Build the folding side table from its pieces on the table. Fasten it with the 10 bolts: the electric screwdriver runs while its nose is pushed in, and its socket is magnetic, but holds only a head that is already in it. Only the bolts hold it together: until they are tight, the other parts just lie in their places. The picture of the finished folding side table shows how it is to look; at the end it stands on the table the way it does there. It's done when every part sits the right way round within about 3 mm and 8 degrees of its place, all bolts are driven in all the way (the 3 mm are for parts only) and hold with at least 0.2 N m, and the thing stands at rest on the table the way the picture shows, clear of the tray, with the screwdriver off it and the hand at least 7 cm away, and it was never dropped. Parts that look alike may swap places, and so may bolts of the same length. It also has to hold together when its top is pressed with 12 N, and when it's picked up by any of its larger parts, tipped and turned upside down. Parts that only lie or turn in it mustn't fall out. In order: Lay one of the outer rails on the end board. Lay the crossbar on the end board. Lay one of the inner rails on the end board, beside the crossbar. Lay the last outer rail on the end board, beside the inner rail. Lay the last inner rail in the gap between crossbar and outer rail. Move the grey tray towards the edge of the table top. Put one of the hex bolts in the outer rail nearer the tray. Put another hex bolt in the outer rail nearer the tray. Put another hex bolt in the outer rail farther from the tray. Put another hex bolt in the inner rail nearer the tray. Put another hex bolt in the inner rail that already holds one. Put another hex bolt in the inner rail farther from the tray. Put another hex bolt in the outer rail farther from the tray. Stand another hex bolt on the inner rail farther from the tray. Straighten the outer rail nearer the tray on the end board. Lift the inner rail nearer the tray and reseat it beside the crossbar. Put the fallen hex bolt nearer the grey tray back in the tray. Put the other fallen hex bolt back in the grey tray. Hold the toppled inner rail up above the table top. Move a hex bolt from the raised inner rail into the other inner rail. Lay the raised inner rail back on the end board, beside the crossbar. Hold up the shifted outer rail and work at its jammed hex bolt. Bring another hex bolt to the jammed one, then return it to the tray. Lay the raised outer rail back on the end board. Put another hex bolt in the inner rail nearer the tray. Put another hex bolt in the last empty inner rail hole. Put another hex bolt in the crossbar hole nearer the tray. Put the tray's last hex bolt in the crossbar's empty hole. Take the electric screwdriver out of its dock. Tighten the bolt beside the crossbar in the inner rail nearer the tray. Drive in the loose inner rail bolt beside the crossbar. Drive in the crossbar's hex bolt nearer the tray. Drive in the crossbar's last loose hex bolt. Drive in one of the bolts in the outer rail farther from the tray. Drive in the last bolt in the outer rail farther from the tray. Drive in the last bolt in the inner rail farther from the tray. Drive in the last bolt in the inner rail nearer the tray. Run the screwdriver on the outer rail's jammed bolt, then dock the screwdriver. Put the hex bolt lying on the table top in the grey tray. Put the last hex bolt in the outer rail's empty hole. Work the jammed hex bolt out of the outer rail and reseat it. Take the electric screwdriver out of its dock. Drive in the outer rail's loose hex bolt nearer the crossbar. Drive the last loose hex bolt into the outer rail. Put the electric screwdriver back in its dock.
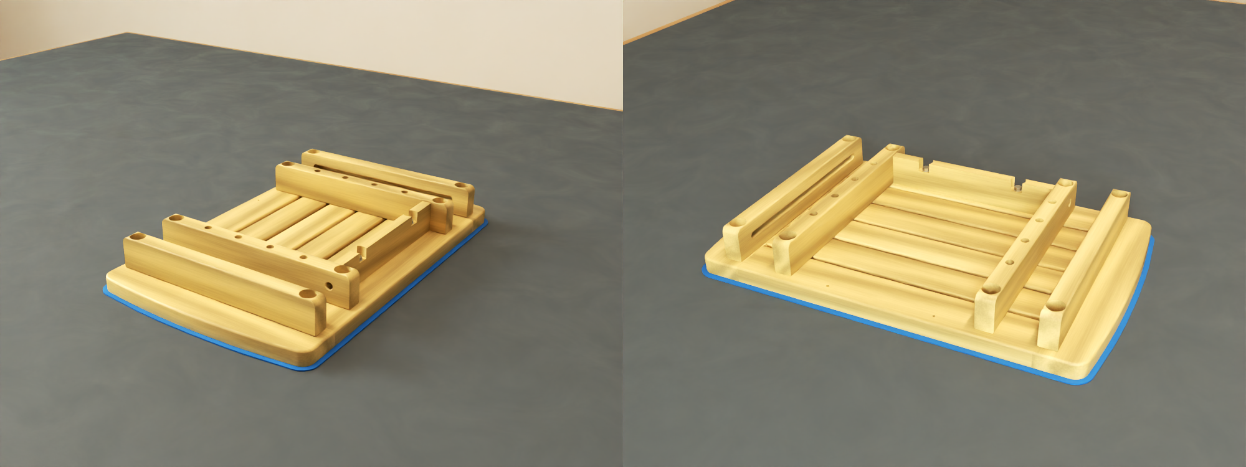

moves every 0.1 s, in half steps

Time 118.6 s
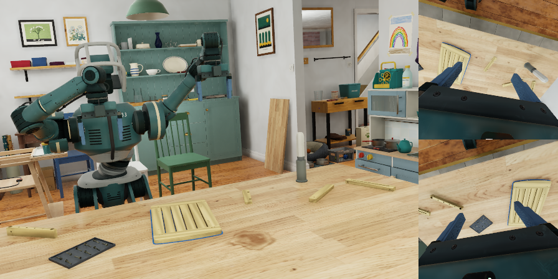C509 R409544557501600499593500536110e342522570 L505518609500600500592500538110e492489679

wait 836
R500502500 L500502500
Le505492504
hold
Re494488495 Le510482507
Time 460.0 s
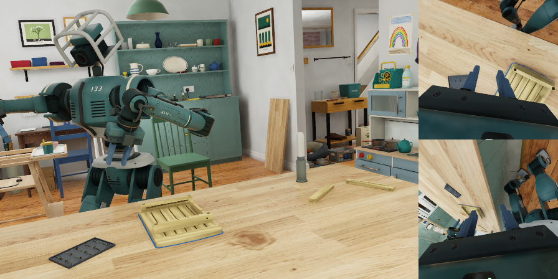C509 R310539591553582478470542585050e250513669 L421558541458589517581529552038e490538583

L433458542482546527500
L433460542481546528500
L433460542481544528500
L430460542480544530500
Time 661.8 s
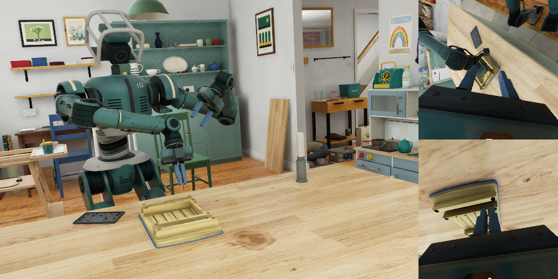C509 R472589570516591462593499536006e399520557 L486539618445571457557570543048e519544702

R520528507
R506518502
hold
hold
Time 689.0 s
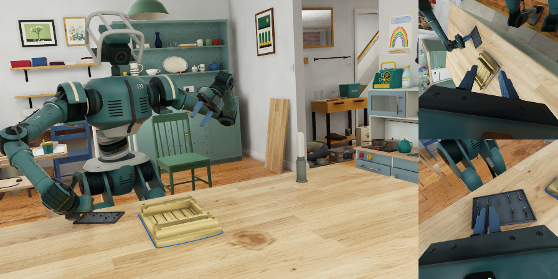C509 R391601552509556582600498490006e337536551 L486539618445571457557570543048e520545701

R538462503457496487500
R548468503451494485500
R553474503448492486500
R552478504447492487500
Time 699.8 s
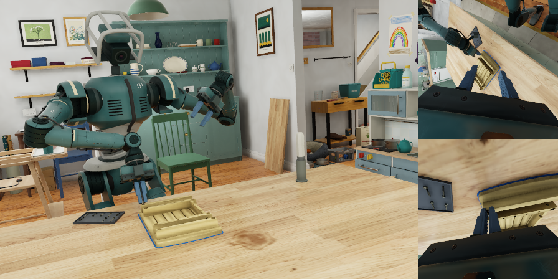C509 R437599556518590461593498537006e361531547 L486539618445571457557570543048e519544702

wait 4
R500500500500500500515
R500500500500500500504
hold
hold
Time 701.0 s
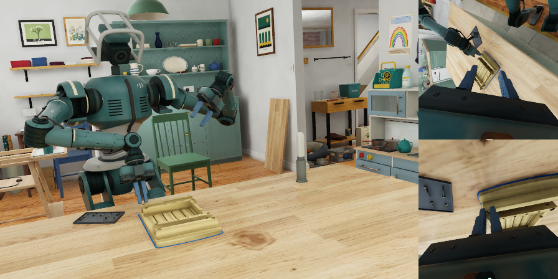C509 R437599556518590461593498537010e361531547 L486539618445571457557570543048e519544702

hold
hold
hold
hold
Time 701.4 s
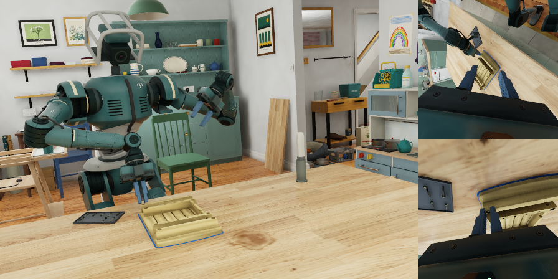C509 R437599556518590461593498537010e361531547 L486539618445571457557570543048e519544702

hold
hold
hold
hold
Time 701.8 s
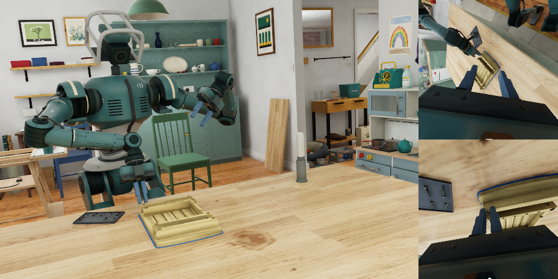C509 R437599556518590461593498537010e361531547 L486539618445571457557570543048e519544702

hold
hold
hold
hold
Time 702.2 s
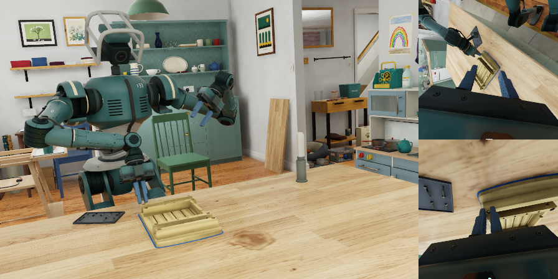C509 R437599556518590461593498537010e361531547 L486539618445571457557570543048e519544702

hold
hold
hold
hold
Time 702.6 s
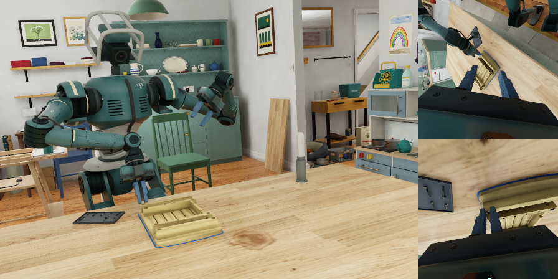C509 R437599556518590461593498537010e361531547 L486539618445571457557570543048e519544702

hold
hold
hold
hold
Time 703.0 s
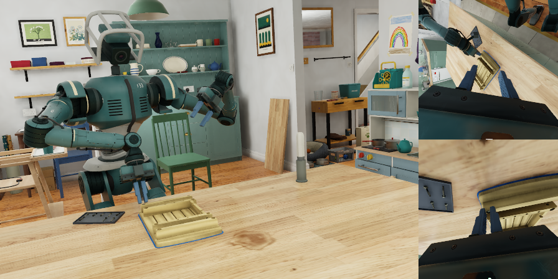C509 R437599556518590461593498537010e361531547 L486539618445571457557570543048e519544702

hold
hold
hold
hold
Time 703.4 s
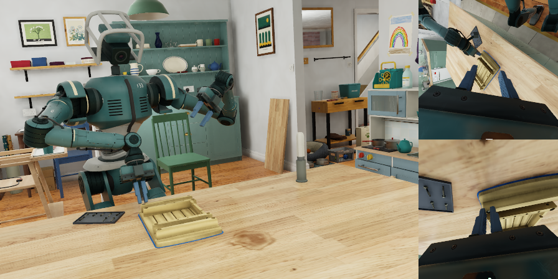C509 R437599556518590461593498537010e361531547 L486539618445571457557570543048e519544702

hold
hold
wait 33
R500496500
R501486498
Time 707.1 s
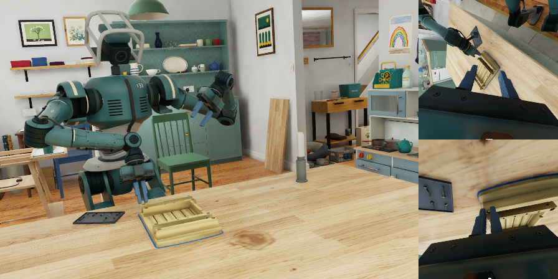C509 R437598556518590461593498537010e361531547 L486539618445571457557570543048e519544702

R498472499503500500500
R493454500511502498500
R484446498522504497500
R465456493535508497500
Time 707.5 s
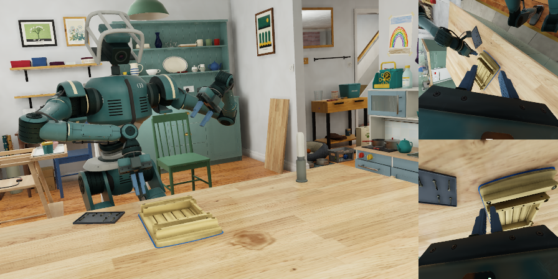C509 R435590556518593468593494535010e357526546 L486539618445571457557570543048e519544702

R448470488545510497500
R439486484552512497500
R436496482554514498500
R435502483554514501500
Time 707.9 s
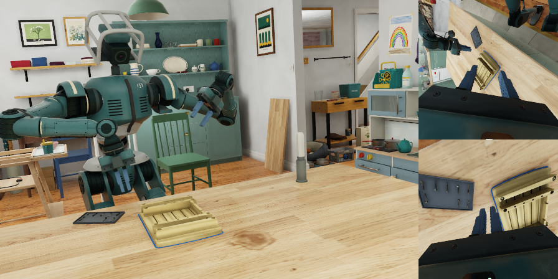C509 R424586553518598497596483524010e338523548 L486539618445571457557570543048e519544702

R436506484555512504500
R436510484554512506500
R436514484555512507500
R435514486556510510500
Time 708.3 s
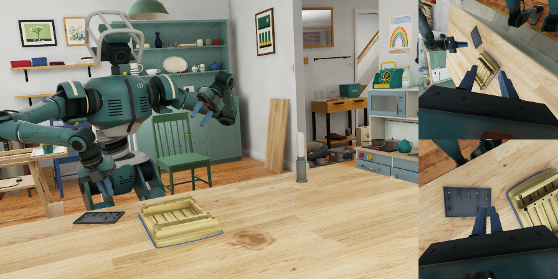C509 R409588549517591539598480505010e330525551 L486539618445571457557570543048e519544702

R437512487554510511500
R436514484553508513500
R438518483552506514500
R439524484549506515500
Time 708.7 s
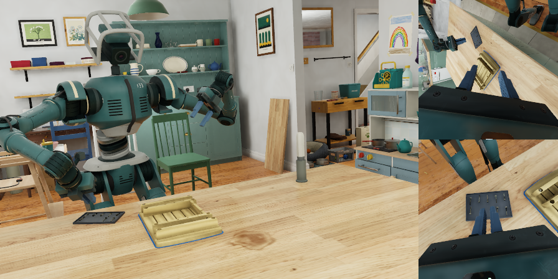C509 R395591545513569571599490492010e333530551 L486539618445571457557570543048e519544702

R444530485542504514500
R450536487530502510500
R463538489517500508500
R476532492508500506500
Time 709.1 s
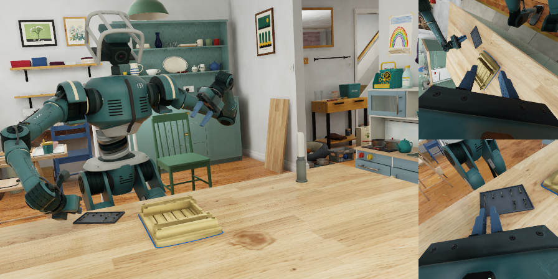C509 R384598542510551585599500489010e341537551 L486539618445571457557570543048e520544702

R490522493
R497512498
hold
hold
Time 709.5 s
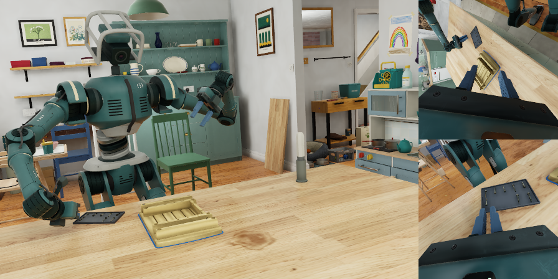C509 R383601542509551586599501489010e343539551 L486539618445571457557570543048e519544702

hold
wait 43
R500500503
R498504516
R496506535501498498500
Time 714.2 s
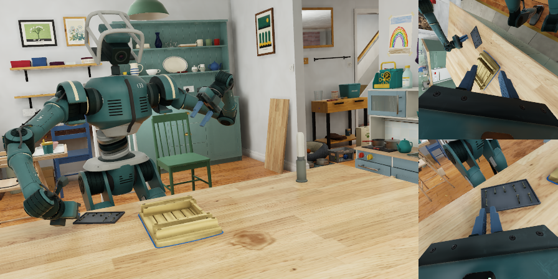C509 R383601542509551586599502489010e342539551 L486539618445571457557570543048e519544702

R497510543
R503512542
R502514534
R500512523
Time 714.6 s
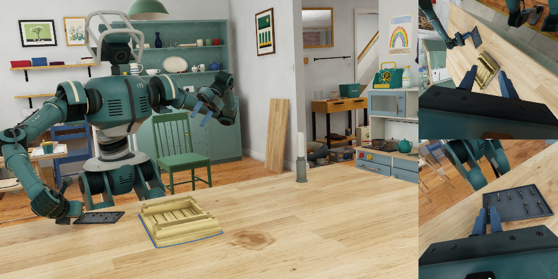C509 R383604552508550586599501490010e336539553 L486539618445571457557570543048e519544702

R500510513e498496499
R502506504
R506504499
R506502499
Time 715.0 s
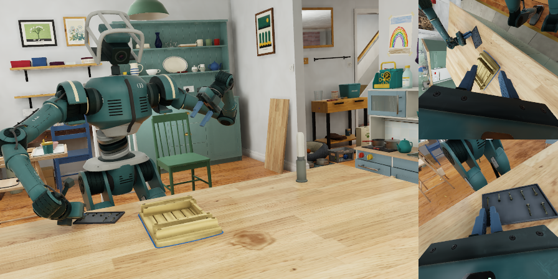C509 R383606553508550586599501490010e336538553 L486539618445571457557570543048e519544702

hold
R501500498
R501504498
R501506498
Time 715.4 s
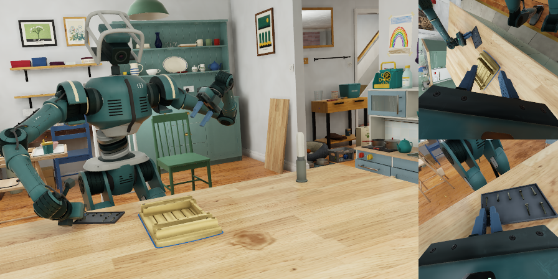C509 R384606553508550586599501490010e337539553 L486539618445571457557570543048e519544702

R500506500
R500506500
hold
hold
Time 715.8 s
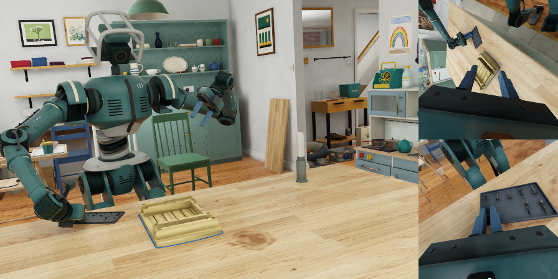C509 R384607553508550586599501490010e337539553 L486539618445571457557570543048e519544702

R500502500500500500490
hold
hold
hold
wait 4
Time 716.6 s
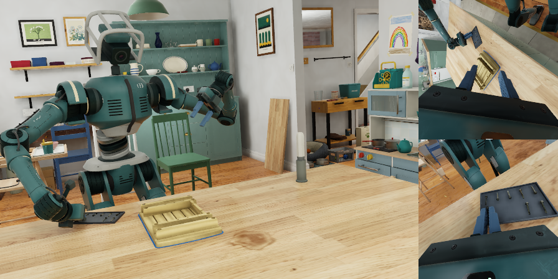C509 R384607553508550586600501490006e337539553 L486539618445571457557570543048e519544702

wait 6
R500496500
R500480500
R506462495497500500500
R522450484488500499500
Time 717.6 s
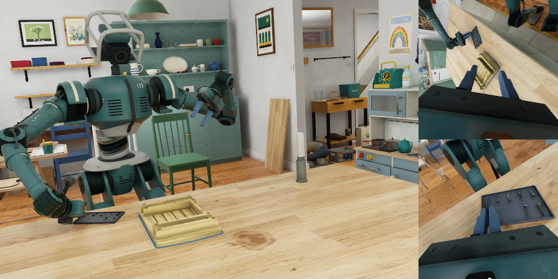C509 R384603552508551586599501490006e335537553 L486539618445571457557570543048e519544702

R545450471477500500500
R564458456464500501500
R576470447456498499500
R580478445450498500500
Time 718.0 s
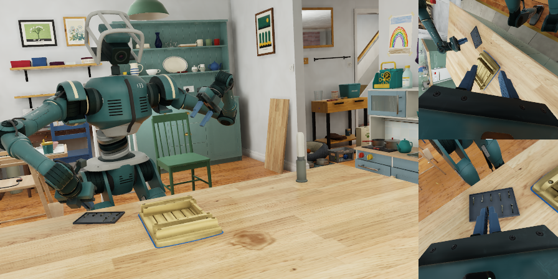C509 R397594544508570571600498491006e338531550 L486539618445571457557570543048e519544702

R580482445447498500500
R580484440446498499500
R578486436447498500500e545470487
R578488436446498502500
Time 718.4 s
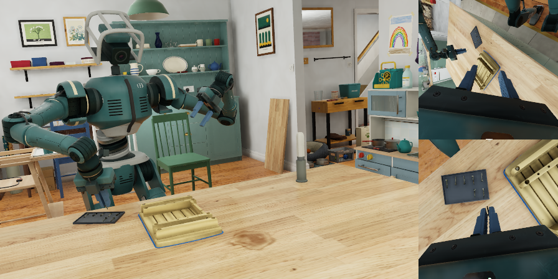C509 R414590531507592539600495494006e347525547 L486539618445571457557570543048e519544702

R580490435445498503500
R581492436445496503500
R580494435445496503500
R578496434446496504500
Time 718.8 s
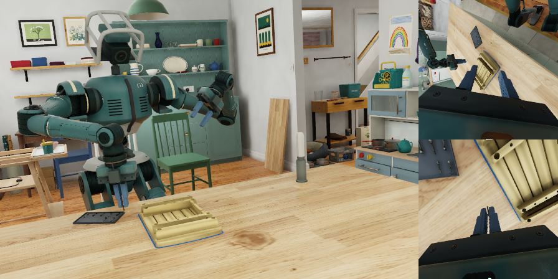C509 R432588518505600499600495499006e361521545 L486539618445571457557570543048e519544702

R577498435449496504500
R579500439452498504500
R578506444456498505500
R573518450469498504500
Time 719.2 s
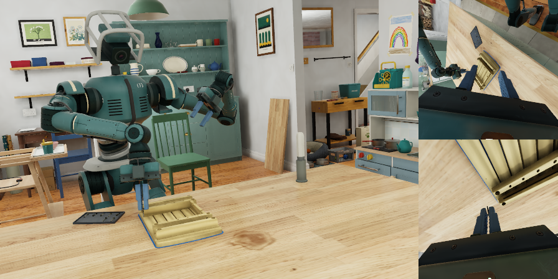C509 R449587505502594465600498502006e379520548 L486539618445571457557570543048e519544702

R559528462480498503500
R534532478
R513528490
R504516495
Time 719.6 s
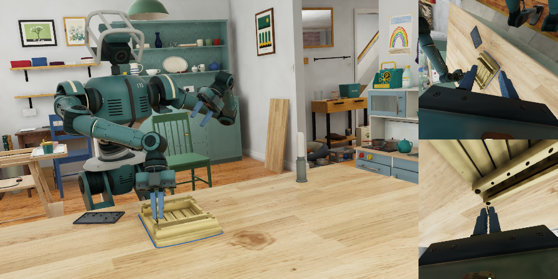C509 R458593499502590457600499503006e391525554 L486539618445571457557570543048e519544702

hold
R499502502
hold
hold
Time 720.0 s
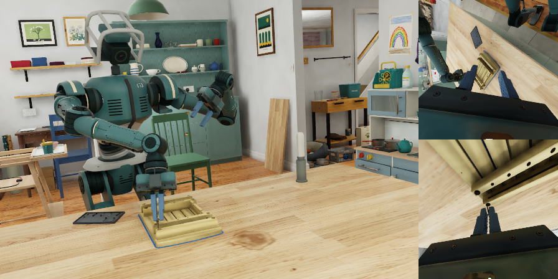C509 R458593499502590457600499503006e392525554 L486539618445571457557570543048e519544702

hold
hold
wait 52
R502502501499500494500
R502502501500500487500
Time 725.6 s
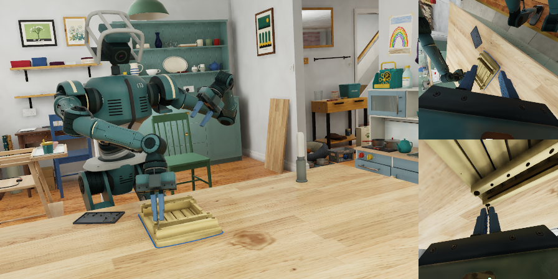C509 R458594499504590457600497503006e391525553 L486539618445571457557570543048e519544702

R502504501501500486500
R502508501502500491500
R500510500
R501510498
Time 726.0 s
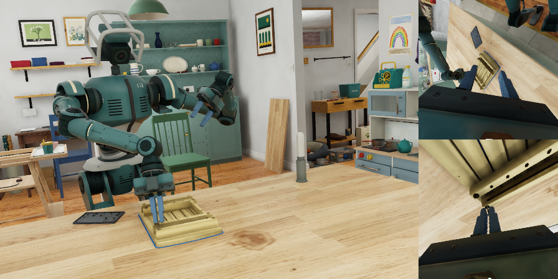C509 R458595499509590458600491503006e387526552 L486539618445571457557570543048e519544702

R500510500
R500508500
R500506500
R501506498
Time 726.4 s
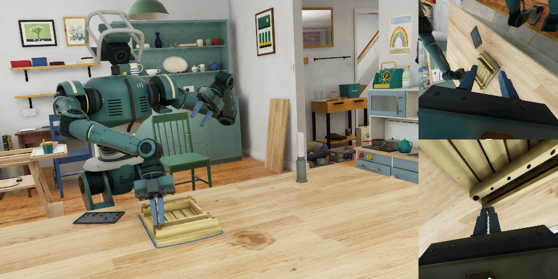C509 R458597499509590458600491503006e388527552 L486539618445571457557570543048e519544702

hold
R500502503
hold
R499502502
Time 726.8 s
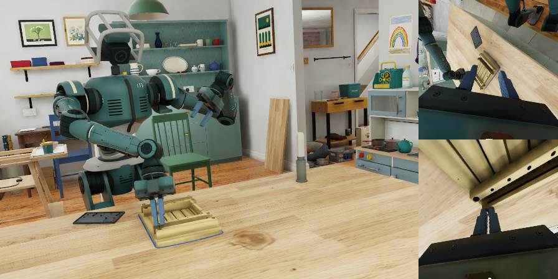C509 R458597500509590457600491503006e388527553 L486539618445571457557570543048e519544702

R498500499
hold
R501500498
R500502500
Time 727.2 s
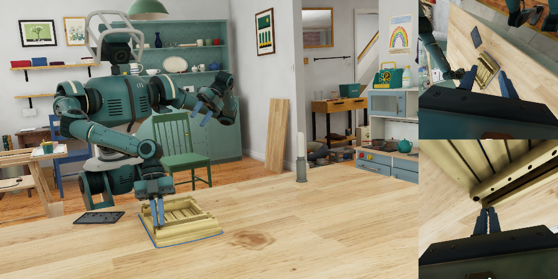C509 R458597499509590458600491503006e388527553 L486539618445571457557570543048e519544702

R502504501
R500504500
hold
hold
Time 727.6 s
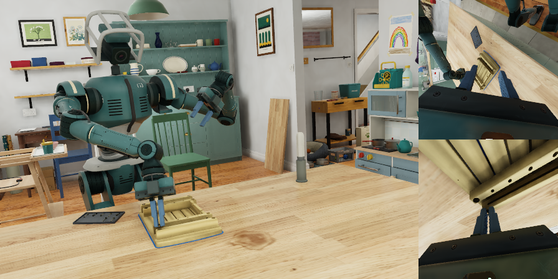C509 R458598500509590458600491503006e388528553 L486539618445571457557570543048e519544702

hold
hold
hold
hold
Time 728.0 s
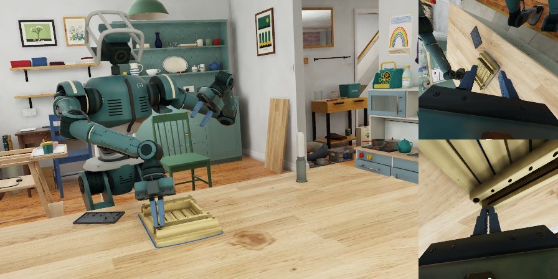C509 R458598500509590458600491503006e388528553 L486539618445571457557570543048e519544702

hold
hold
hold
R500500500500500500514
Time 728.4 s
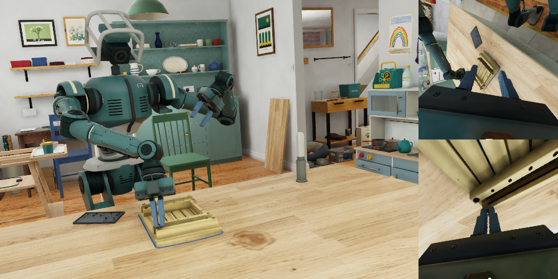C509 R458598500509590458600491503006e388528553 L486539618445571457557570543048e519544702

R500500500500500500504
hold
hold
hold
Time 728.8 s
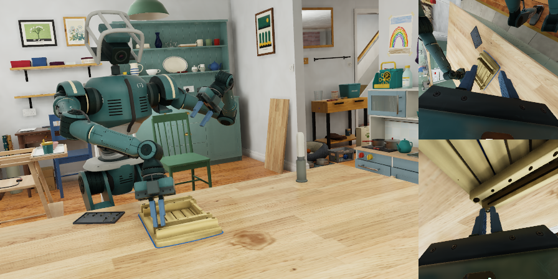C509 R458598500509590458600491503010e388528553 L486539618445571457557570543048e519544702

hold
hold
hold
hold
